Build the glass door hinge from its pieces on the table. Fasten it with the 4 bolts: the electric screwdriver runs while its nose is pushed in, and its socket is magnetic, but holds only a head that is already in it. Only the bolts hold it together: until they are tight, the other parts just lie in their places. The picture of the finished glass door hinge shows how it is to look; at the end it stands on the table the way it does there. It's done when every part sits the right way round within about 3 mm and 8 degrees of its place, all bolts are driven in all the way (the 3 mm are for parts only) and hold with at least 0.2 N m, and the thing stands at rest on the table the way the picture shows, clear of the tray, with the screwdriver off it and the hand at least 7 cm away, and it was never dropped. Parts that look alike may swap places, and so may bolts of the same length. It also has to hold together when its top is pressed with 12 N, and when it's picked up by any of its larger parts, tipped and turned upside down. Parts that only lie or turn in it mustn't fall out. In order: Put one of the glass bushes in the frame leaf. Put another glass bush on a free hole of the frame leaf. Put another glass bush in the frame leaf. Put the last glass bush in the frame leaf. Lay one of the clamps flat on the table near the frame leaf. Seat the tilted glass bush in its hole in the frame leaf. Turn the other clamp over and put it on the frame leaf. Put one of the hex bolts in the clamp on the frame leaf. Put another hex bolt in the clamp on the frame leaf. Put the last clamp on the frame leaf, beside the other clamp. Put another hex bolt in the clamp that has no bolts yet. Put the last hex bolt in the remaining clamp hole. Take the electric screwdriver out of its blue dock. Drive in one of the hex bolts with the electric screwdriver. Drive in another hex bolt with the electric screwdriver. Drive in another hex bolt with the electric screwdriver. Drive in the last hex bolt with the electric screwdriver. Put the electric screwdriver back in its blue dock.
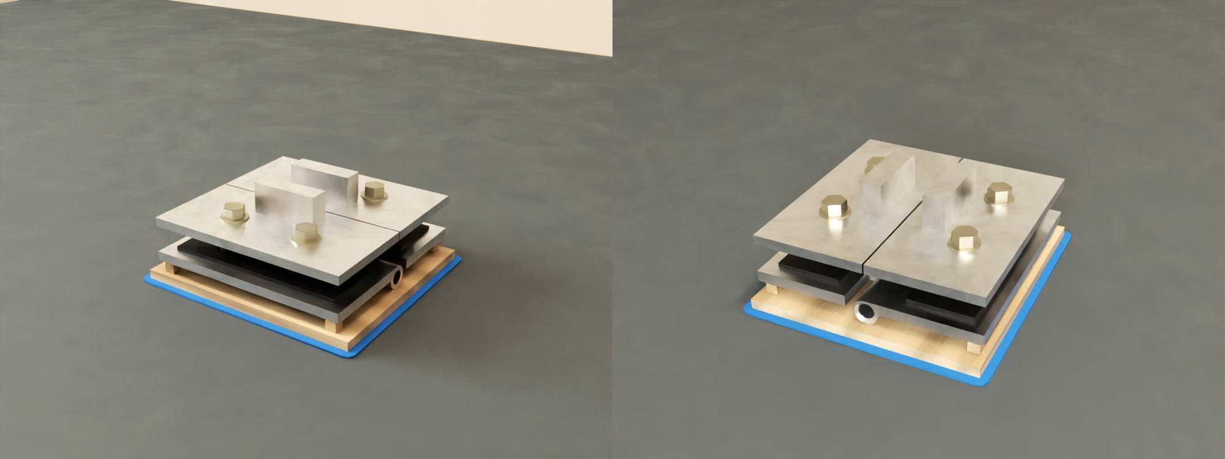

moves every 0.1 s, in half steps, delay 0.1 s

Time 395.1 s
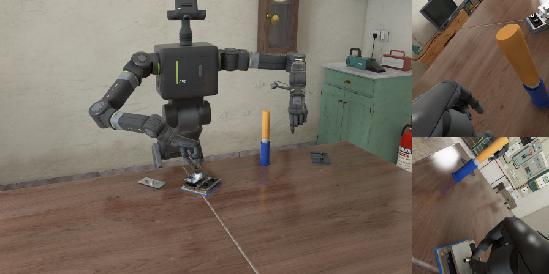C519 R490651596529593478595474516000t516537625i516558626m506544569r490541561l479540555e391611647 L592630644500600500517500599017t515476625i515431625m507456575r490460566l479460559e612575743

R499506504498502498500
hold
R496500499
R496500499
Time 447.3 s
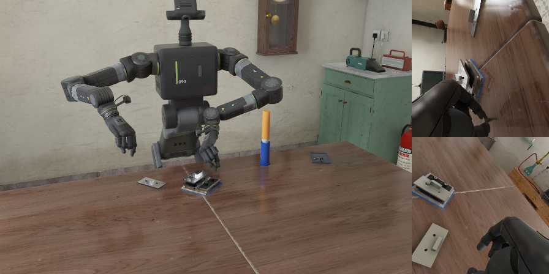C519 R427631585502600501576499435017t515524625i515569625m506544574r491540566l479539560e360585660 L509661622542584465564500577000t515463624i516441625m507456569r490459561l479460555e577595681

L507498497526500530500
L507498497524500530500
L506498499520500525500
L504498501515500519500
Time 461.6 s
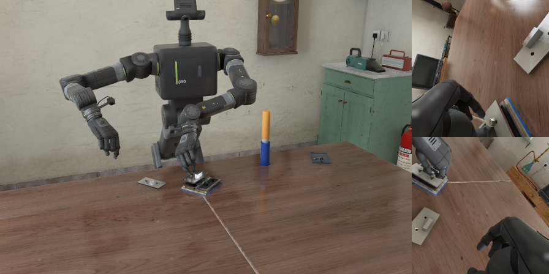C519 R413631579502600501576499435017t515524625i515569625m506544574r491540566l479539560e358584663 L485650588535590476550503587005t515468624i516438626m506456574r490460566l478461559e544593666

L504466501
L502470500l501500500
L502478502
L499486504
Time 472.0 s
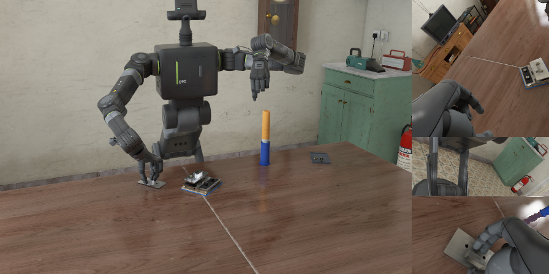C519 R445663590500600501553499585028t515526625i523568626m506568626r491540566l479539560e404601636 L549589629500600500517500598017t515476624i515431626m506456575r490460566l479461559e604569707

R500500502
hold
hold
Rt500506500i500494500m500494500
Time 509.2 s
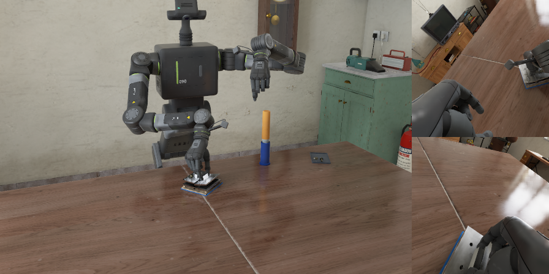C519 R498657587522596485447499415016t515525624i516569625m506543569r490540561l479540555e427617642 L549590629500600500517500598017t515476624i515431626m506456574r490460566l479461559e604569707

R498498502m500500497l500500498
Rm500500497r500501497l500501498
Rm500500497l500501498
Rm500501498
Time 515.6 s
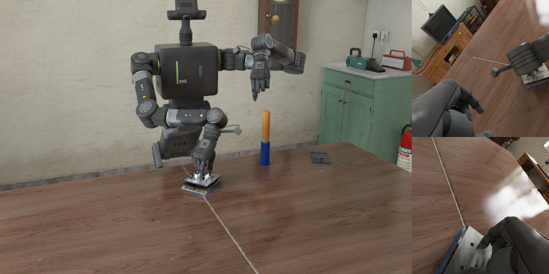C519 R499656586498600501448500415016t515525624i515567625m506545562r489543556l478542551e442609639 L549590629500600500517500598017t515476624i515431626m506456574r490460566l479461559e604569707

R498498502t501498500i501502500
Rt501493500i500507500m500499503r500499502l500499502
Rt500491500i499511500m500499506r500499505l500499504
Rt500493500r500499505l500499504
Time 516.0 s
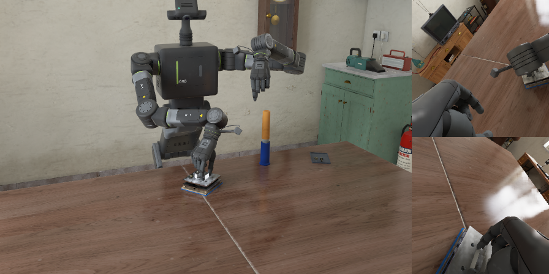C519 R499656586498600501447500415022t516521624i516572625m506544564r489542557l478541552e442609639 L549590629500600500517500598017t515476624i515431626m506456574r490460566l479461559e604569707

Ri499504500m500500506r500499506l500499505
Rm500500506r501499505l500499504
Ri500499500r501499504l500499504
Rm500500503l500499502
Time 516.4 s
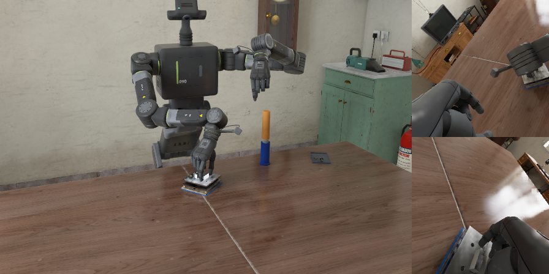C519 R499656586498600501447500415030t516516624i515578625m506544572r490541564l478540558e442609640 L549589629500600500517500598017t515476624i515431626m506456574r490460566l479461559e604569707

R498496502r500500501
R498492502
R496486501e495492491
R496478501
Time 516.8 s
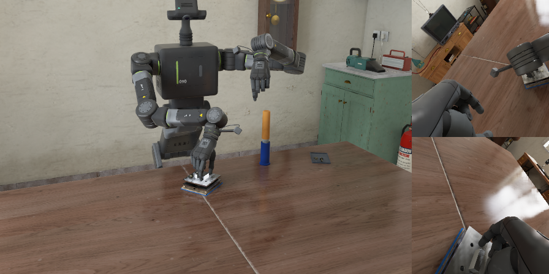C519 R499655586498600501447500415030t516516624i515578625m506544574r490540566l478539559e442609639 L549589629500600500517500598017t515476624i515431626m506456574r490460566l479461559e604569707

R496470501
R498466502
R497466504
R500468502
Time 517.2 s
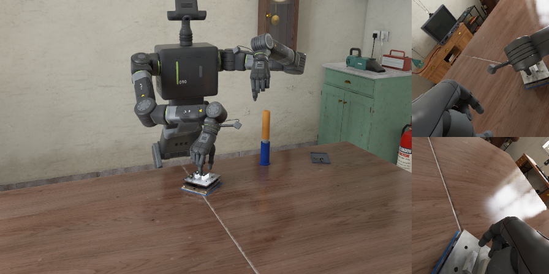C519 R499649586498600501447500415030t516516624i515578625m506544574r490540566l478539559e441607637 L549589629500600500517500598017t515476624i515431626m506456574r490460566l479461559e604569707

R500472500
R500482500
R498490502
hold
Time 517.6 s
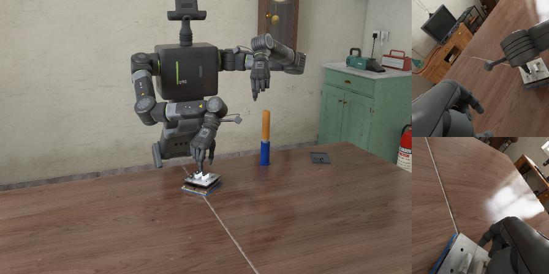C519 R499645586498600501447500415030t516516624i515578625m506544574r490540566l478539559e441605637 L549590629500600500517500598017t515476624i515431626m506456574r490460566l479461559e604570707

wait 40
Lt501498500i500503500
R488496500500496500500 L505502497t501495500i500506500
R476496500500492500500 L513510492500504500500t500495500i500506500
R453492501500484498500 L529520480500510500500t500496500
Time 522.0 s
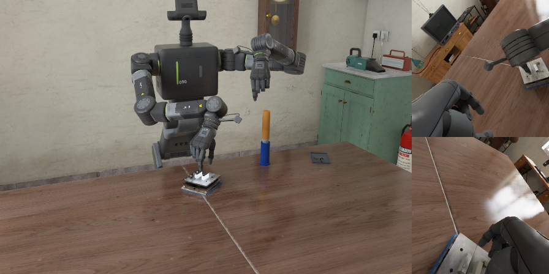C519 R499645586498600501448500414030t516516624i515578625m506544574r490540566l478539559e440605637 L550590629500600500518500598014t515474624i515433626m506456574r490460566l479461559e604570707

R437486502498476498500 L543528468500516500500t500497500i501505499
R415480503498470498500e387498497 L557538456500520500500t500492498i501510497m501500497r500499498l500500498
R398478505500466498500 L568546452500524500500t500499500i500499500m501500500r500499500l500500501
R390476503500462498500 L573550459498526500500i499496501r500500501l500500501
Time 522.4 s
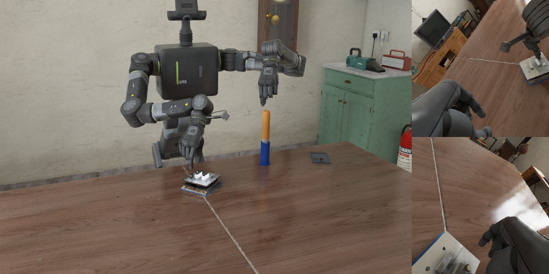C519 R487643586499600500462500407030t516516624i515578625m506544574r490540566l478539559e423606636 L559596622500600501527499596005t515468624i516441625m506456574r490460565l479461559e604573708

R391476501500460498500 L573550473498528500500
R391474499500462500500 L576552489498530500500
R389474497500462500500e371462539 L581556502498532500500
R389474499500464498500 L581562510498534500500
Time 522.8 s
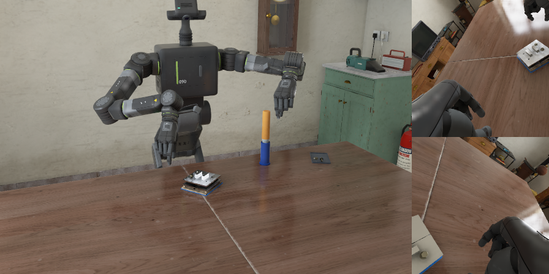C519 R464638586500600500488500401030t516516624i515578625m506544574r490540566l478539559e396603640 L574607616499600501546500589007t515469624i515437626m507456574r490460566l479461560e604578709

R394474502500464498500 L576564516500536500500
R405478502500466498500 L572562517500536498500
R411482500502468498500 L574564517500534498500
R419486498502472498500 L576566522500534500500
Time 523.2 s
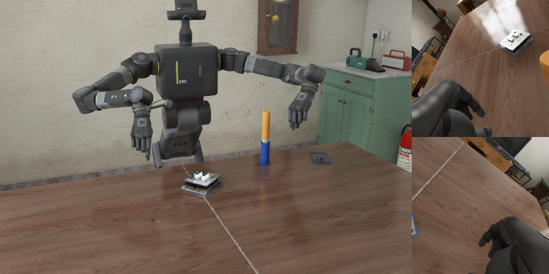C519 R440633586501600499517499401030t516516624i515578625m506544574r490540566l478539559e368592654 L593622619500600501568500573007t515469624i515437626m507456574r490460566l479461560e603585709

R434488498500478498500 L573562527498534500500
R454490499500484498500 L567558537498532498500
R469492501500488498500 L560552544500528498500
R484496502 L549544550500524500500
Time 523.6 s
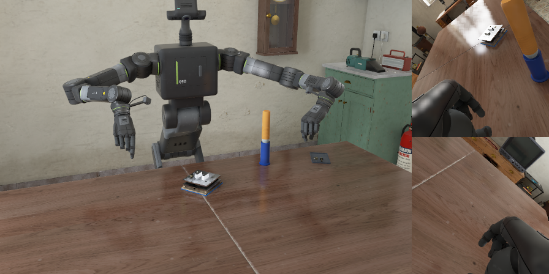C519 R429631585502600500530500405030t516516624i515578625m506544574r490540566l478539559e362587660 L606633624499600500582500558007t515469624i515437626m507456574r490460566l479461560e601587706

L542540557500522500500
L537536560500520498500e511504522
L533536562500518498500
L530532557500518500500
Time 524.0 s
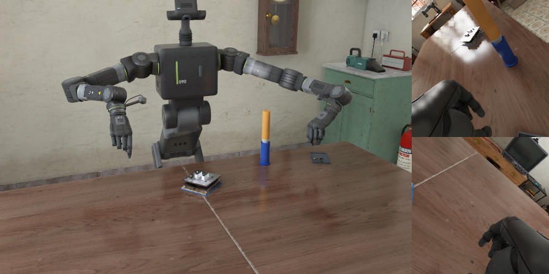C519 R427631585502600500533500406030t516516624i515578625m506544574r490540566l478539559e360587661 L616643636500600500591500542007t515469624i515437626m507456574r490460566l479461560e602589709

L525528550500516500500
L516520539500512500500
R500498500 L512512528
L506506515500504500500
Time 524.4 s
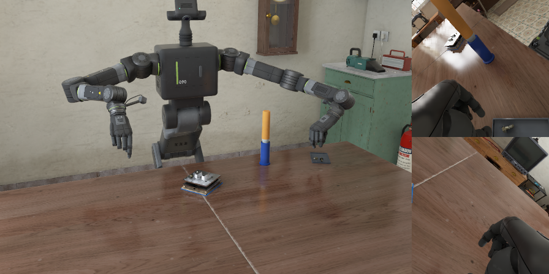C519 R427631585502600500533500406030t516516624i515578625m506544574r490540566l478539559e360587661 L620649645500600500594500534007t515469624i515437626m507456574r490460566l479461560e603591711

hold
hold
hold
hold
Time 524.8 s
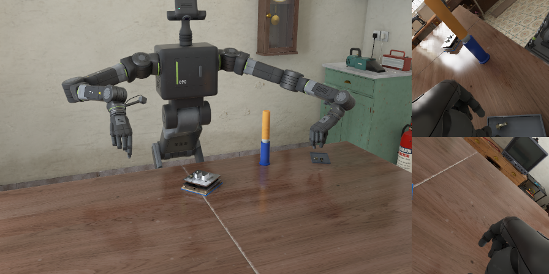C519 R427631585502600500533500406030t516516624i515578625m506544574r490540566l478539559e361587661 L621650646500600500595500532007t515469624i515437626m507456574r490460566l479461560e603591712

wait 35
L500504502
L500514502500502500500
L498526502500504500500
L498536500500506500500
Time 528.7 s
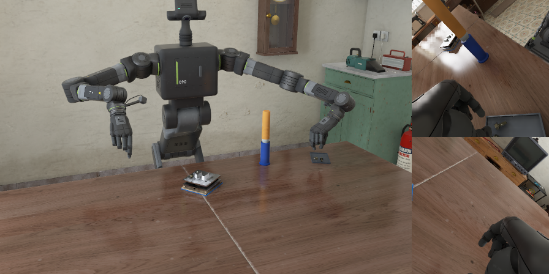C519 R427631585502600500533500406030t516516624i515578625m506544574r490540566l478539559e361587661 L621652646500600500595500531007t515469624i515437626m507456574r490460566l479461560e602592711

L500538500
L500530500
L500522500
L500516500
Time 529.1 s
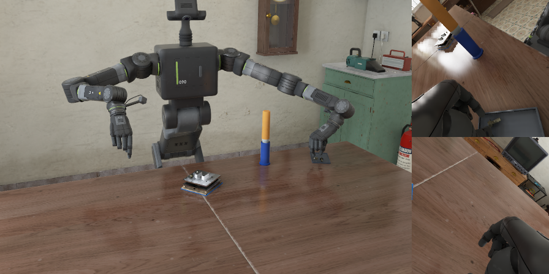C519 R427631585502600501533500406030t516516624i515578625m506544574r490540566l478539559e361587661 L621659646500600500596500529007t515469624i515437626m507456574r490460566l479461560e599594706

L500512500
L500508500
hold
hold
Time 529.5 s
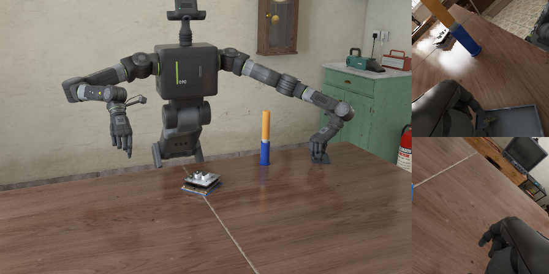C519 R427631585502600500533500406030t516516624i515578625m506544574r490540566l478539559e360587661 L621662646500600500596500529007t515469624i515437626m507456574r490460566l479461560e597595703

L500498502t500499500i500502500
Lt500498500
Li500503499m500500499r500500499l500500499
Lt500498499m500500498r500500498l500500498
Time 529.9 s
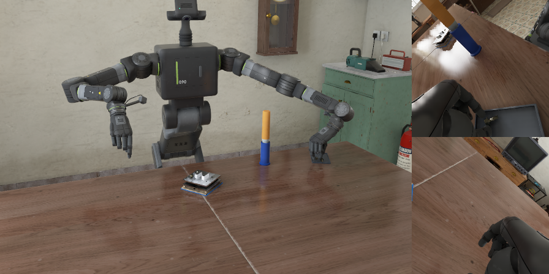C519 R427631585502600500533500406030t516516624i515578625m506544574r490540566l478539559e360587661 L621662646500600500596500529004t515467624i516440625m507456573r490460565l479461559e597595703

Lt500498500i500502500
Li500501500m500500498r500499498
hold
Lt500499500i500501500
Ll500500499
Li500501500
Li500499500m499500503r500500502l500500502
Li500499500l500500502
L501498504
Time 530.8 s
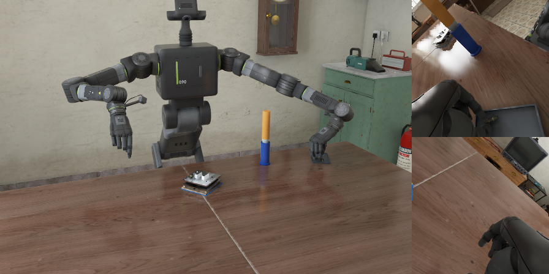C519 R427631585502600500533500406030t516516624i515578625m506544574r490540566l478539559e360587661 L621662646500600500596500529001t515465624i516441625m506456573r490459564l479461558e597595703

L503498505r500501501l500500501
L507498505
L510498503
L510498503e481486465
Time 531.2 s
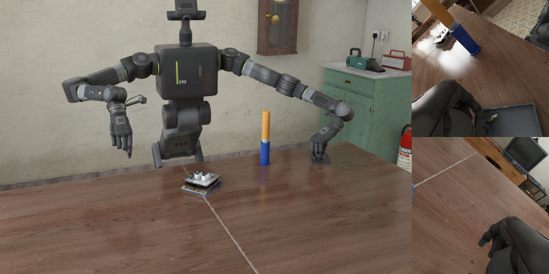C519 R427631585502600500533500406030t516516624i515578625m506544574r490540566l478539559e360587661 L622662646500600500596500529001t515465624i516441625m506456574r490460566l479461560e596594701

L506496503
L504494503t500502500i500498500
L501498504t499504500i499496500
hold
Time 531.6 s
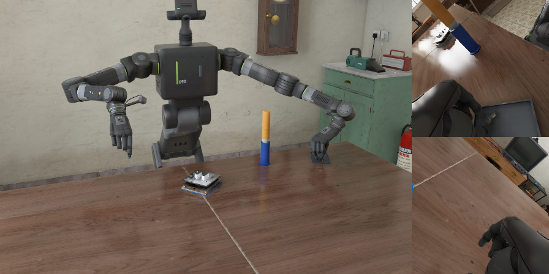C519 R427631585502600501533500406030t516516624i515578625m506544574r490540566l478539559e360586661 L624662647500600500596500529003t515466624i516440625m506456574r490460566l479461560e594593697

hold
Lt500501500
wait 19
L500496502
L500494502
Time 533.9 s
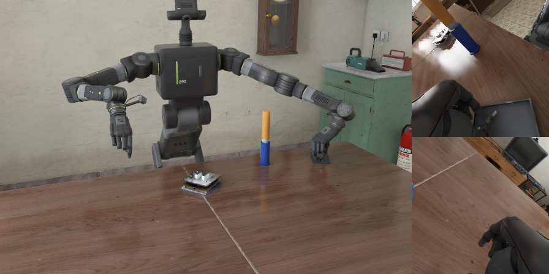C519 R427631585502600500533500406030t516516624i515578625m506544574r490540566l478539559e360586661 L624662647500600500596500529007t515469624i515437625m506456575r490460566l479461560e594593697

L502492500
L502488502e504496503
L500482502
L499472504
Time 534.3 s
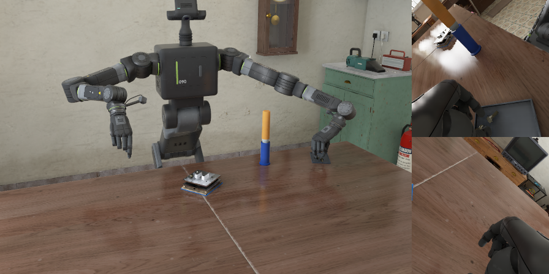C519 R427631585502600500533500406030t516516624i515578625m506544574r490540566l478539559e360586661 L624660647500600500596500529007t515469624i515437625m506456575r490460566l479461560e594592697

L497466504
L498462502
L498460500
L498466500
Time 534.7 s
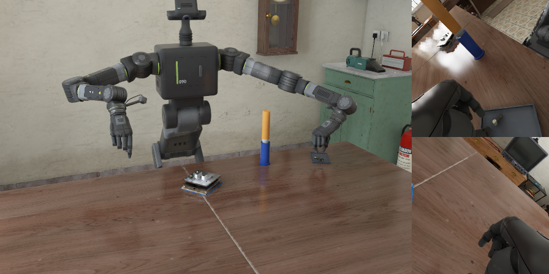C519 R427631585502600500533500406030t516516624i515578625m506544574r490540566l478539559e361586661 L624653647500600500596500529007t515469624i515437625m506456575r490460566l479461560e600590705

L500476502
L500486502
hold
hold
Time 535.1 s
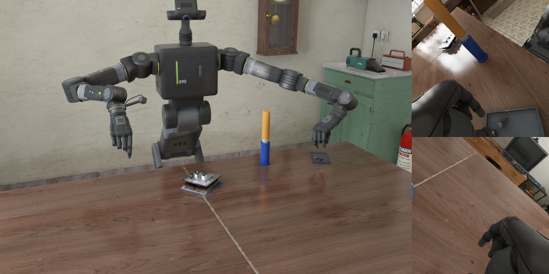C519 R427631585502600500533500406030t516516624i515578625m506544574r490540566l478539559e361586661 L624650647500600500596500529007t515469624i515437625m506456575r490460566l479461560e601589707

L500498502
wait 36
L498502502500498500500
L497506504500494500500
L497512504500486500500
L497518504500478500500
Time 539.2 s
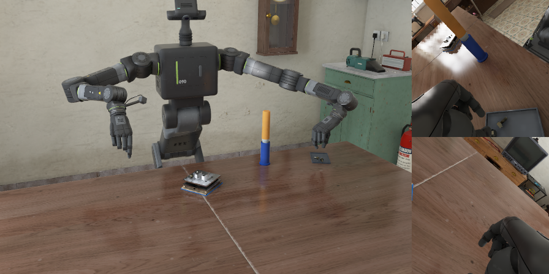C519 R427631585502600500533500406030t516516624i515578625m506544574r490540566l478539559e361586661 L624650647500600500595500531007t515469624i515437625m506456575r490460566l479461560e601590708

L497524504500474500500
L497528504500472500500
L497530504500472500500
L497528504498478500500
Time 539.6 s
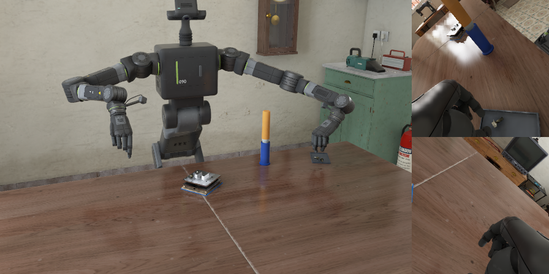C519 R427631585502600500533500406030t516516624i515578625m506544574r490540566l478539559e361586661 L623655647500600501588500547007t515469624i515437625m506456575r490460566l479461560e603593715

L499524504498486500500
L502520502500492500500
L500516500
L496514499
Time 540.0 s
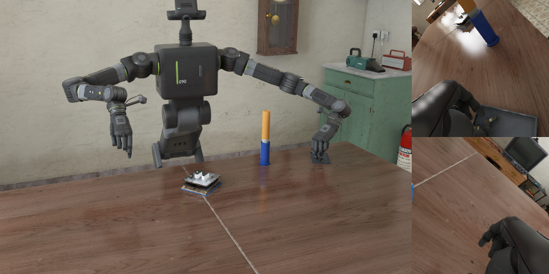C519 R427631585502600500533500406030t516516624i515578625m506544574r490540566l478539559e361586661 L623662647500600501582500557007t515469624i515437625m506456575r490460566l479461560e604596718

L498508502
L500504502
L500502502
hold
